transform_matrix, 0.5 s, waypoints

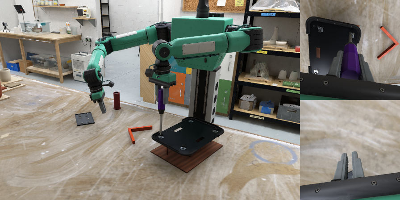R 609 -334 78, -12 21 -97, 85 53 1, 9. L 704 79 266, -4 1 -100, -25 -97 0, 29. Base. Camera 1539 510 650, -80 -47 -38, -51 86 1
right matrix: -0.518 0.847 -0.117 0.609 0.821 0.531 0.211 -0.334 0.241 0.014 -0.970 0.078; gripper: 0.009
left matrix: 0.968 -0.247 -0.039 0.704 -0.246 -0.969 0.010 0.079 -0.040 0.000 -0.999 0.266; gripper: 0.029
base: 0.000 0.000 0.000

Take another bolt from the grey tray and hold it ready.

right matrix: -0.740 0.650 0.173 0.613 0.635 0.760 -0.139 -0.472 -0.222 0.007 -0.975 0.049; gripper: 0.010
left matrix: 0.969 -0.246 -0.038 0.704 -0.246 -0.969 0.009 0.078 -0.040 0.000 -0.999 0.266; gripper: 0.000
